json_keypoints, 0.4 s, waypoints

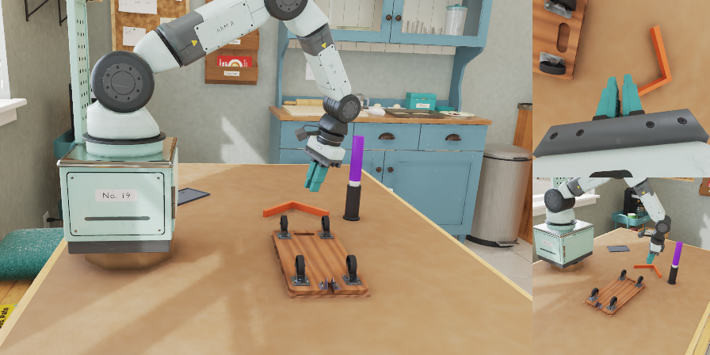R 446 161 109, -25 11 -96, -45 87 22, 11. Camera 144 -1026 453, 14 95 -26, 99 -14 4
{"arm": {"points": [475.8, 147.8, 224.6, 453.4, 147.9, 105.7, 439.5, 174.7, 112.4]}}

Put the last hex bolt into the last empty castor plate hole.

{"arm": {"points": [444.2, 236.4, 223.5, 409.9, 243.2, 107.6, 383.8, 254.3, 120.1]}}
